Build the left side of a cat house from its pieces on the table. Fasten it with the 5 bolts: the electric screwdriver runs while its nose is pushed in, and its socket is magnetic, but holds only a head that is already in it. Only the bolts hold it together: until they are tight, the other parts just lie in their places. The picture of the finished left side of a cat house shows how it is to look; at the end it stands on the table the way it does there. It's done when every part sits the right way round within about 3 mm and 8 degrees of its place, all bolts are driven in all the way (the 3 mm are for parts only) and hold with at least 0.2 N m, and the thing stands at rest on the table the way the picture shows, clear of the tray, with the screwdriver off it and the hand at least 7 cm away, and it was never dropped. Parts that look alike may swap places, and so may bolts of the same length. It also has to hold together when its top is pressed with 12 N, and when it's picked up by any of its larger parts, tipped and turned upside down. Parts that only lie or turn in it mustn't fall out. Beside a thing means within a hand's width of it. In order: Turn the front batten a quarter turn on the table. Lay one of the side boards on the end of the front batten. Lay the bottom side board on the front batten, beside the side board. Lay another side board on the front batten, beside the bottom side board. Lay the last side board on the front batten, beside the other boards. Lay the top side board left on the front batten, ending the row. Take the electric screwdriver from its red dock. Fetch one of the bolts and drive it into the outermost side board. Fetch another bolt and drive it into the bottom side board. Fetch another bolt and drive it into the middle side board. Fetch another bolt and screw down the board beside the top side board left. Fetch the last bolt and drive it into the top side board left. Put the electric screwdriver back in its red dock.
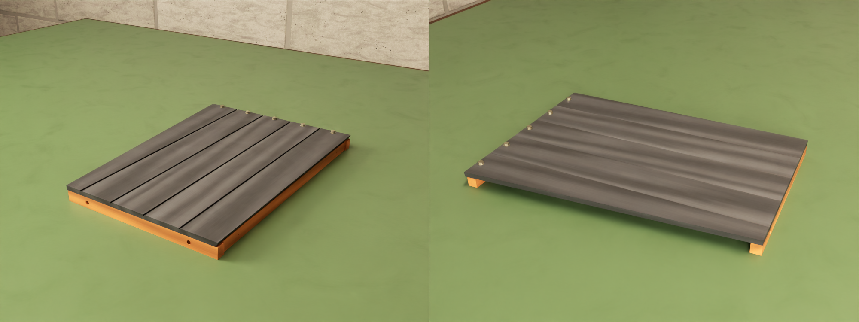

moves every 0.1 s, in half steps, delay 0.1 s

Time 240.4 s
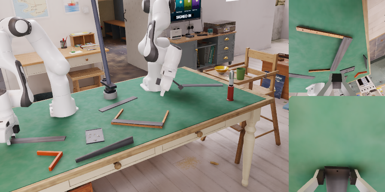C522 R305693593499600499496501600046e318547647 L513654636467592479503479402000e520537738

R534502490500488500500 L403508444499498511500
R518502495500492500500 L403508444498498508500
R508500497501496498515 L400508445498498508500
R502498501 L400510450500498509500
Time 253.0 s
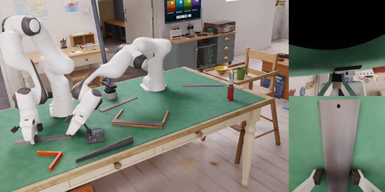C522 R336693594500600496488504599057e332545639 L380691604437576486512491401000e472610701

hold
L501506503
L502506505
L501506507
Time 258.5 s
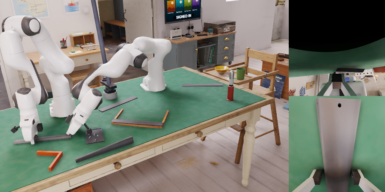C522 R336693594500600496488504599057e332545639 L380691605437576485512491401000e472609700

hold
hold
hold
hold
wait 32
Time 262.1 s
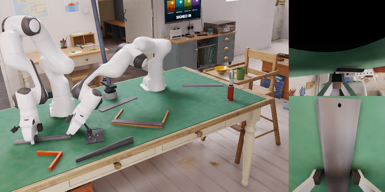C522 R336693594500600496488504599057e332545639 L380691605437576485512491401000e472609700

hold
R500502500
R500502500496500500500
R500500500
R500500500496500498496
R500500500498500499500
R501500498498500499496
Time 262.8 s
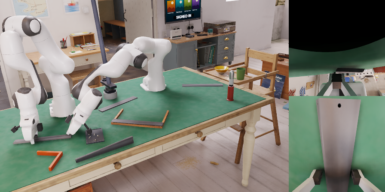C522 R336693594501600495488505599054e333545638 L380691605437576485512491401000e472609700

hold
R498500499500500500496
hold
R498500499500500500496
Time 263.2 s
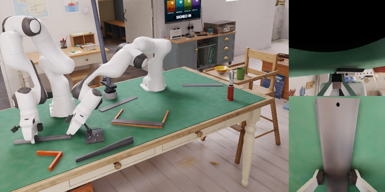C522 R337693594501600494488506599047e333545638 L380691605437576485512491401000e472609700

hold
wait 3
L501500503
L505492503
R500496500 L512480497
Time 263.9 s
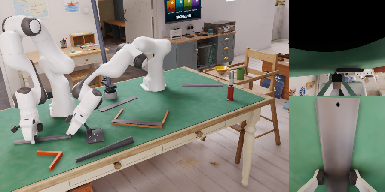C522 R337693594501600494488506599046e333545638 L380691606437576486512491401000e472608700

R502490501 L520468490
R500480500 L530454483
R500470500 L540448482
R502462501 L541444480
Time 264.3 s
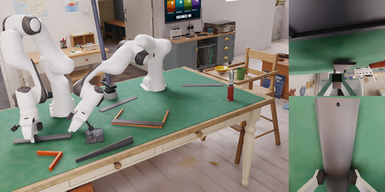C522 R336691594501600494488506599046e332543641 L384685604437576486512491401000e475602699

R500458500 L536450482
R499466502 L525464490
R500478500 L516478494
R500490500 L508490497
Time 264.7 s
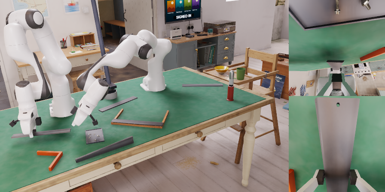C522 R336683594501600494488506599046e334538650 L391675601437576486512491401000e480593698

hold
R500500500
hold
L500500500
hold
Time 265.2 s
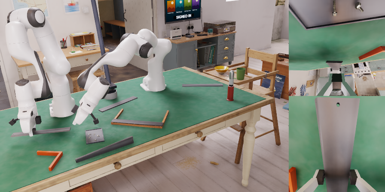C522 R336682594501600494488506599046e335537652 L392673600437576486512491401000e481592698

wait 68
R507500499500498500500 L504500502
R518498500499494502500 L513496506501500498500
R538496499499484502500 L531492513502500496500
R561492494499472502500 L551486523502500492500
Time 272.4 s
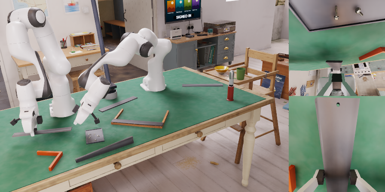C522 R339682594500600494485506599046e336537652 L394673601437577486512492401000e482591699

R586490493500460504500 L573488533503500490500
R602486491498454504500 L586486539503500488500e550426515
R609486490498452504500 L595488542504500487500
R609488490498452504500 L596488544504502487500
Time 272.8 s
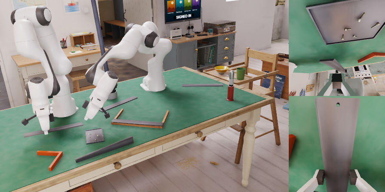C522 R358679592499600493456506590046e343535651 L410670608443581486512492401000e490577701

R609486490498450504500 L595486546504502487500
R608484492498450504500 L595484546504500487500
R609484490498452504500 L594482545504500487500
R606488491500452504500 L595482543507500486500
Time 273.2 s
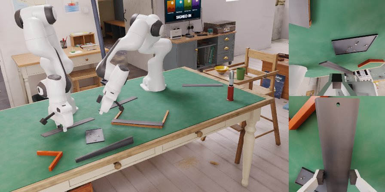C522 R381676590499600492427505568046e350535650 L430667618450586488511492401000e499562707

R606488491501450503500 L596482544507500486500
R609488490499450502500 L598480545504502487500
R611488491498452504500 L600482546504502487500
R613488492497452505500 L596484544504500487500
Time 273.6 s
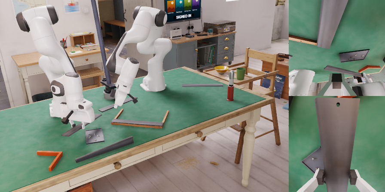C522 R404674588499600491407502537046e354536646 L450663627459590490510493401000e505550717

R612486494498450504500e509522458 L595484543504500487500
R610490502500450504500 L596484544505500485500
R607494514500450504500 L595484546507500486500
R606498524499448506500 L594486545506500487500
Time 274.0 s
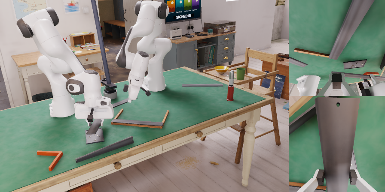C522 R428672588498600490400498501046e356541637 L470660637468594492510495401000e508542728

R603498534499446506500 L594486545504500487500
R601498544500446504500 L596484544504500487500
R595498552500448504500 L596482544504500487500
R588504562499450506500 L601482544504500487500
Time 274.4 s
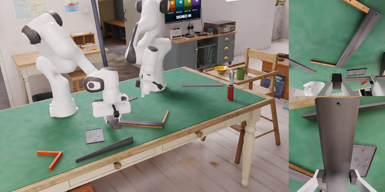C522 R449671596497599489408493462046e363547630 L490656646476597494509496401000e510536739

R584508569499452506500 L598484545504500487500
R581512570500452504500e546530478 L597484542504500487500
R579512571500452504500 L594482545504500487500
R578514573499452506500 L595480548504500487500
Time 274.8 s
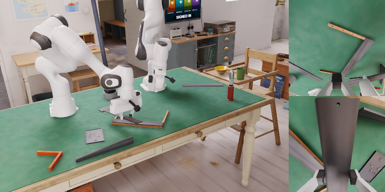C522 R467673611497599488428489431046e373552626 L510653656485599496509497400000e512532749

R582512575499452506500 L596480549504500487500
R580516574501452507500 L597484547504500487500
R572518566500456504500 L593486543504498487500
R558524555500464504500e550542493 L582488537503498488500
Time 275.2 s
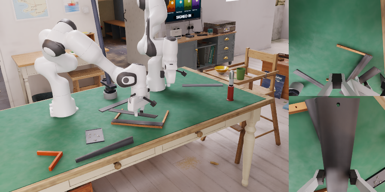C522 R484677627496599487458486410046e386560624 L530649666494600498508499400000e512530759

R540532537499476502500 L562488528503500490500
R524542523500486500500 L541492520
R513542511 L522496510502500496500
R505536504500498500500 L511498505
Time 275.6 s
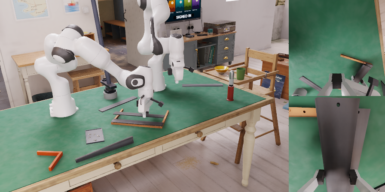C522 R491684634496599486473485405046e395568623 L541647671499600499509499400000e512529764

R501522503
hold
hold
hold
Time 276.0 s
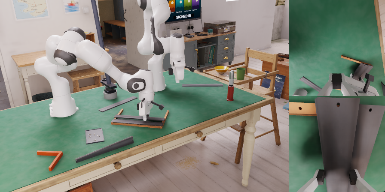C522 R492688635496599486474485405046e398571622 L542647672500600500509500400000e512529764

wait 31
R500504500
R498506499
R499508502
R500504500
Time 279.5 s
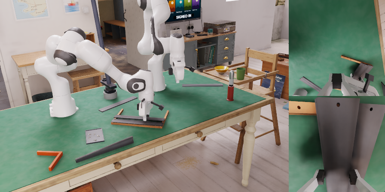C522 R491689634496599486474485405046e398572622 L542647672500600500509500400000e512529764

hold
R501500498
hold
hold
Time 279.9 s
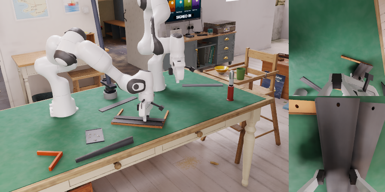C522 R492690634496599486474485405046e398572622 L542647672500600500509500400000e512529764

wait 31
R500500500500500500514
R500500500500500500513
hold
hold
hold
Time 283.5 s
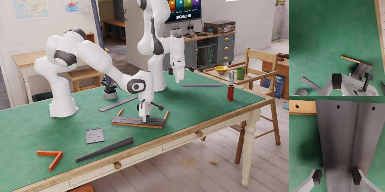C522 R492690634496599486474485405059e398572622 L542647672500600500509500400000e512529764

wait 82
R499490502
R499480502
R499480502e497482510
Re507480519
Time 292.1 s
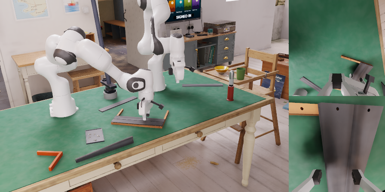C522 R492687635496599486474485405059e397571622 L542647672500600500509500400000e512529764

R500498500500500500505e512478526
R497482505501506498500
R492458516501512498500
R483454536502528496500
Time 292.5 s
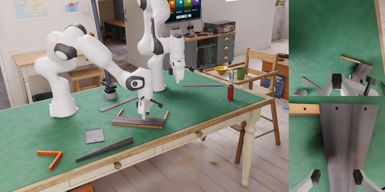C522 R491684636497599486471486405064e398566626 L542647672500600500509500400000e513529764

R471470559501544494500 L500500500
R459488576502558492500
R456496586502566492500
R449502587503568493500
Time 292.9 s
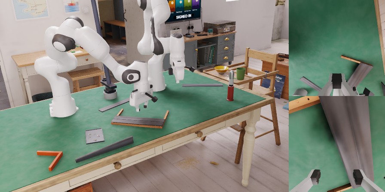C522 R484678649497599488439489421064e395557633 L542647672500600500509500400000e513529764

R446504585503568493500
R438502579503568493500
R433500574503568493500
R429500570505568494500
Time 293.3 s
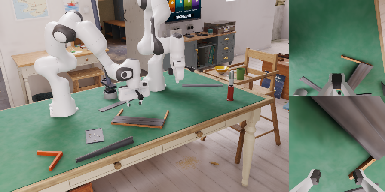C522 R472679666498600491408495462064e394549642 L542647672500600500509500400000e513529764

R429502568504570495500
R428504567504568495500
R427504569504568495500
R425504568505568498500
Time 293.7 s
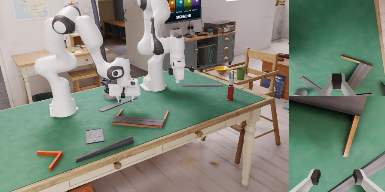C522 R457679680500600495401500513064e390541654 L542647672500600500509500400000e513529764

R425504568505568498500
R428504565505564498500e485482546
R436502560505560498500
R451502545504546500500
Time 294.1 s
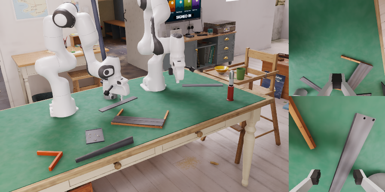C522 R441679693500600498420501559064e386536666 L542647672500600500509500400000e513529764

R467502531502528501500
R483502516502514501500
hold
hold
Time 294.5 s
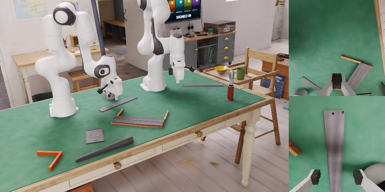C522 R435679699500600499433501574064e384534673 L542647672500600500509500400000e513529764

hold
hold
hold
hold
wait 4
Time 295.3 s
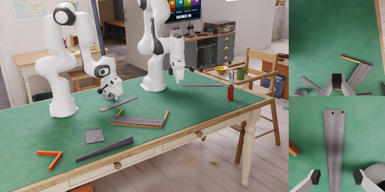C522 R435679699500600500433500574064e384534672 L542647672500600500509500400000e512529764

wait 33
R503504499500500500496
R504514497
R504530495
R504546491500500500496
R501550489
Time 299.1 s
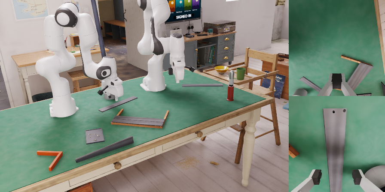C522 R436682699500600500433500574060e389536669 L542647672500600500509500400000e512529764

R499542493
R499528497
R501518498
R500512500
